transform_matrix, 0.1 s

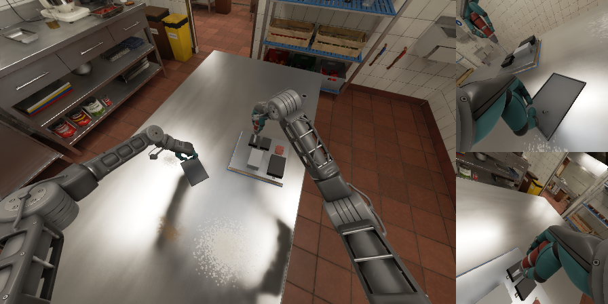R 682 -129 963, -2 1 -100, 98 20 -2, 27, tips 15 23 124, 23 64 125, 6 66 126, -10 43 56. L 601 198 795, -2 -3 -100, -14 99 -3, 2, tips 17 -35 106, 18 -60 108, 6 -44 74, -10 -40 66. Base. Head 0 58. Camera 228 0 1475, 52 0 -85, 0 -100 0
right matrix: -0.197 0.980 -0.018 0.682 0.980 0.197 0.012 -0.129 0.016 -0.016 -1.000 0.963; gripper: 0.027; thumb: 0.015 0.023 0.124; index: 0.023 0.064 0.125; middle: 0.006 0.066 0.126; ring: -0.010 0.043 0.056
left matrix: -0.990 -0.137 -0.025 0.601 -0.136 0.990 -0.030 0.198 0.029 -0.027 -0.999 0.795; gripper: 0.002; thumb: 0.017 -0.035 0.106; index: 0.018 -0.060 0.108; middle: 0.006 -0.044 0.074; ring: -0.010 -0.040 0.066
base: 0.000 0.000 0.000
head: 0.001 1.019

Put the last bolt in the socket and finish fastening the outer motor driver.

right matrix: -0.198 0.980 -0.018 0.682 0.980 0.198 0.012 -0.129 0.016 -0.015 -1.000 0.964; gripper: 0.011; thumb: 0.018 0.054 0.113; index: 0.022 0.052 0.121; middle: 0.005 0.049 0.118; ring: -0.010 0.042 0.056
left matrix: -0.999 0.037 -0.022 0.602 0.038 0.999 -0.027 0.197 0.021 -0.028 -0.999 0.794; gripper: 0.001; index: 0.018 -0.059 0.108
